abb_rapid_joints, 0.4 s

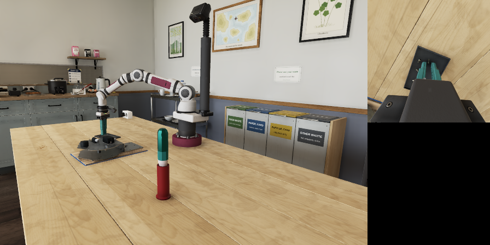R joints 52 66 55 -19 67 -11, 335 -437 24, 1 -3 -100, -86 -51 0, 12. Camera 809 1027 377, -60 -78 -19, -80 61 1
MoveAbsJ [52.5,66.0,54.9,-18.8,66.7,-10.9], vmax, fine, tool0;
g_MoveTo 12.4;

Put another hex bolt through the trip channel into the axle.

MoveAbsJ [52.4,66.3,54.7,-18.8,66.5,-10.5], vmax, fine, tool0;
